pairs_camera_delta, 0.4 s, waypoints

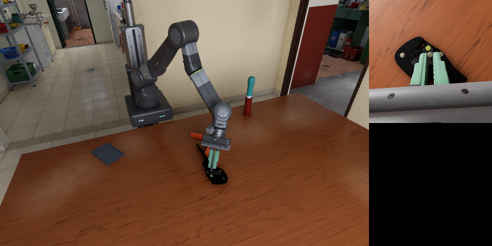R 115 173 909, -17 99 0, -89 -15 43, 8. Base. Camera 703, -4 -84 -55

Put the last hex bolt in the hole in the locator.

position x=+1 y=+3 z=+5 rotation rx=+0.5 ry=+0.0 rz=-0.1 grip=-8 | base forward=+0 left=+0 turn_left=+0.0
